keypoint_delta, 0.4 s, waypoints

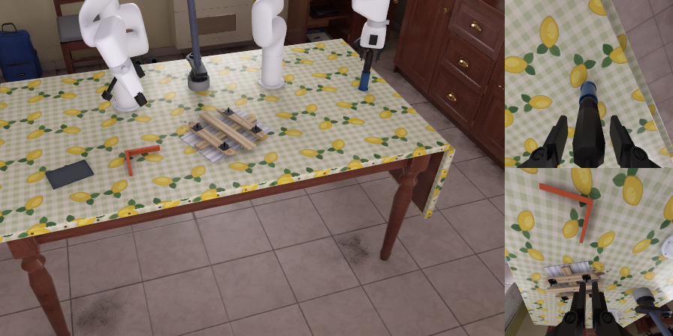R -375 970 1501, 27 95 17, -54 0 84, 8. L 544 1032 1982, 1 100 4, 98 -1 -20, 57. Camera 1961, 2 65 76, 100 -3 0

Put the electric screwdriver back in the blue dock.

R500500500502500496497500504 L500488500495500501504500499
